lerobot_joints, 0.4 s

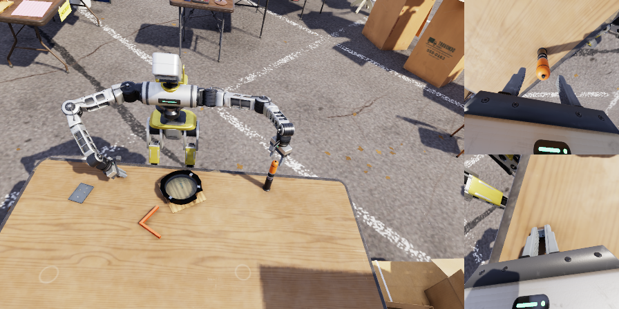R joints 76 66 -106 99 -61 60 -98, 348 -240 16, -23 53 -81, 91 41 0, 13. L joints 118 74 -104 65 -89 105 -70, 411 569 273, 0 0 -100, -87 -50 0, 62. Torso joints 370. Base. Camera 1431 153 1396, -67 12 -73, 5 99 12
{"right_j1.pos": 75.6, "right_j2.pos": 66.1, "right_j3.pos": -106.2, "right_j4.pos": 99.2, "right_j5.pos": -61.0, "right_j6.pos": 60.3, "right_j7.pos": -97.6, "right_grip.pos": 12, "left_j1.pos": 117.8, "left_j2.pos": 74.2, "left_j3.pos": -103.5, "left_j4.pos": 65.3, "left_j5.pos": -88.9, "left_j6.pos": 105.1, "left_j7.pos": -69.6, "left_grip.pos": 57, "t1.pos": 369.9, "forward.pos": 0.0, "left.pos": 0.0, "turn_left.pos": 0.0}

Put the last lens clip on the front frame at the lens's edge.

{"right_j1.pos": 80.8, "right_j2.pos": 66.6, "right_j3.pos": -104.8, "right_j4.pos": 105.4, "right_j5.pos": -64.9, "right_j6.pos": 61.7, "right_j7.pos": -86.1, "right_grip.pos": 0, "left_j1.pos": 117.7, "left_j2.pos": 74.2, "left_j3.pos": -103.5, "left_j4.pos": 65.3, "left_j5.pos": -88.8, "left_j6.pos": 105.0, "left_j7.pos": -69.7, "left_grip.pos": 57, "t1.pos": 369.9, "forward.pos": 0.0, "left.pos": -0.1, "turn_left.pos": 0.0}
